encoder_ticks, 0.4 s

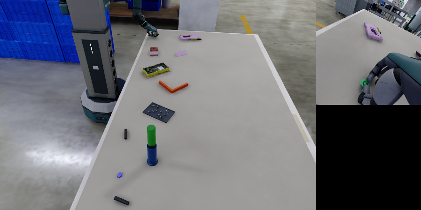R joints 82 63 122 -44 26, 149 -449 761, 27 -5 -96, -22 -98 -1, 3, tips 18 33 107, 19 57 108, 7 44 66. Torso joints 710. Base. Camera -1634 -730 1551, 74 10 -66, 13 -99 0
2985,2766,3433,1545,2339,3,18,33,107,19,57,108,7,44,66,710,0,0,2048

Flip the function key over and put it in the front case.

2986,2767,3431,1546,2336,6,18,30,107,18,60,108,7,44,66,710,0,0,2048
